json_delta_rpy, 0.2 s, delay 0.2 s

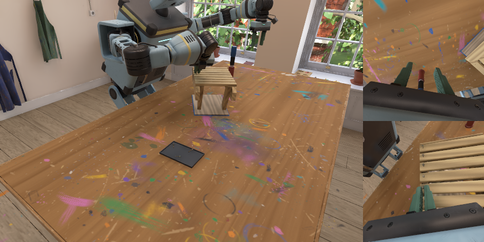R 388 -47 202, -46 43 -78, 71 70 -3, 6. L 521 399 281, 0 -1 -100, -49 -87 0, 52. Base. Camera 974 -1011 563, -50 71 -50, 81 58 2

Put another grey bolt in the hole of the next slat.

{"right": {"position": {"x": -0.2, "y": 0.0, "z": -0.4}, "grip": 0.00}}
